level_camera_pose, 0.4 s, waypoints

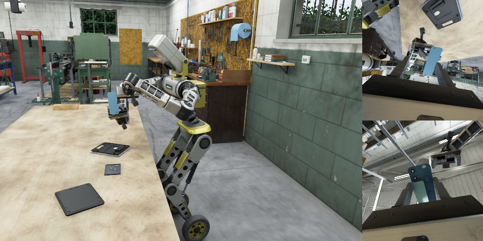R -371 364 1512, -4 -59 -81, 97 -21 10, 52. L -294 312 1444, -30 62 73, -92 0 -38, 66. Base. Camera 1395, 1 28 96, 100 -2 0
R407591628496441419597479510052 L427578611470562573408500462066 B500500500

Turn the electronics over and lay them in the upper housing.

R423592617525440424594496534042 L425580614470561573408500462066
